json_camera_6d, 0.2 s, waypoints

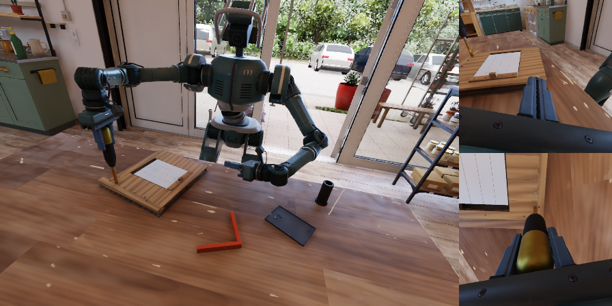R -411 -32 698, -9 86 51, -20 48 -85, 36. L -6 43 834, -87 -18 46, 48 -11 87, 2. Base. Camera 563, 8 -86 -51
{"right": {"position": [-0.411, -0.032, 0.698], "rotation": [0.977, 0.173, -0.128, -0.198, 0.484, -0.853], "gripper": 0.036}, "left": {"position": [-0.006, 0.043, 0.834], "rotation": [0.102, -0.978, -0.182, 0.481, -0.112, 0.870], "gripper": 0.002}, "base": [0.000, 0.000, 0.000]}

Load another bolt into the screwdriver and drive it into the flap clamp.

{"right": {"position": [-0.410, -0.041, 0.693], "rotation": [0.976, 0.177, -0.129, -0.200, 0.485, -0.851], "gripper": 0.000}, "left": {"position": [-0.005, 0.043, 0.833], "rotation": [0.103, -0.979, -0.174, 0.486, -0.103, 0.868], "gripper": 0.000}, "base": [0.000, 0.000, -0.001]}
